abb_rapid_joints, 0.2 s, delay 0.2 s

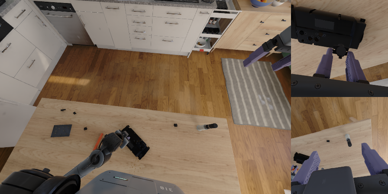R joints 144 29 -147 74 -84 49 114, 540 -377 573, 0 0 -100, 0 -100 0, 94. L joints -34 30 -35 143 15 -90 -5, 191 141 152, 13 -10 -99, 56 83 0, 30. Torso joints 676. Base. Head 10 68. Camera 216 10 864, 37 7 -93, 18 -98 0
T_ROB_R: MoveAbsJ [143.8,29.0,-146.7,73.7,-83.9,49.0,113.6], vmax, fine, tool0;
T_ROB_R: g_MoveTo 94.0;
T_ROB_L: MoveAbsJ [-33.9,29.8,-34.5,142.8,15.1,-89.6,-4.6], vmax, fine, tool0;
T_ROB_L: g_MoveTo 30.5;
Set_torso [676.0];
Set_base [0.0,0.0,0.0];
Set_head [10.1,67.9];

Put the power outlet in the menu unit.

T_ROB_L: MoveAbsJ [-29.4,32.8,-40.9,139.7,11.6,-87.7,5.1], vmax, fine, tool0;
T_ROB_L: g_MoveTo 0.3;
Set_base [0.1,0.0,0.0];
Set_head [10.3,67.9];
